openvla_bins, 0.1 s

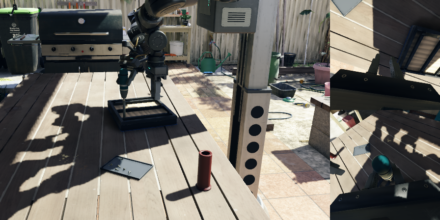R -170 -117 1314, -34 83 -45, -91 -17 38, 36. L -36 -56 1214, -1 94 34, -35 -33 88, 28. Base. Camera 543, 2 -94 -34

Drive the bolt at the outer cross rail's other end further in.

128 128 128 128 128 128 1 128 128 128 128 128 128 66 128 128 128
